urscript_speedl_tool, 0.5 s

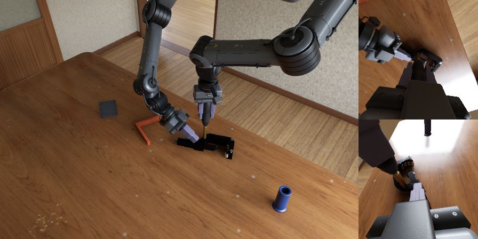R 57 849 845, 71 56 -42, -50 -1 -87, 0. L 97 741 867, 0 100 0, 100 0 9, 32. Base. Camera 1664, 0 66 75, 100 0 0

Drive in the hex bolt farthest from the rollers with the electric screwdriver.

speedl(in_tool([0.000, 0.000, 0.000, 0.00, 0.00, 0.00]), a=5) # right
rq_move(255) # right
speedl(in_tool([0.001, 0.001, 0.005, 0.00, 0.00, 0.00]), a=5) # left
rq_move(254) # left
set_base([0.000, 0.000, 0.000])
